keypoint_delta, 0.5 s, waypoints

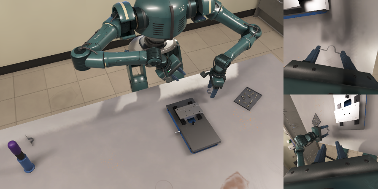R 175 845 865, 61 76 24, -70 66 -27, 31. L 377 1042 946, -8 100 -3, -1 3 100, 66. Base. Camera 1091, 0 75 66, 100 0 0

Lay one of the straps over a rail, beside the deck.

R493553499525455508546464516 L484436494370458446403450470 B500500500
